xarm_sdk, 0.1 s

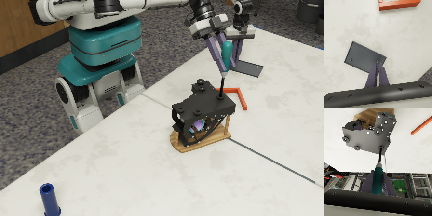R 585 118 289, 70 -6 -71, 9 100 0, 29. L 318 506 36, -1 0 -100, -53 -85 0, 8. Base. Camera 1258 -737 971, -59 51 -63, 64 77 2
right.set_servo_cartesian([584.6, 117.7, 288.7, -179.9, 45.0, 175.0])
right.set_gripper_position(193)
left.set_servo_cartesian([317.6, 505.9, 36.2, 179.7, 0.8, -32.1])
left.set_gripper_position(50)
base.move(0.0, 0.0, 0.0)

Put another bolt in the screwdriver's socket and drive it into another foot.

right.set_servo_cartesian([584.5, 117.9, 282.7, -179.7, 44.4, 175.2])
right.set_gripper_position(2)
left.set_servo_cartesian([318.1, 506.0, 35.9, 179.7, 0.9, -32.1])
left.set_gripper_position(58)
base.move(-0.1, -0.1, 0.0)
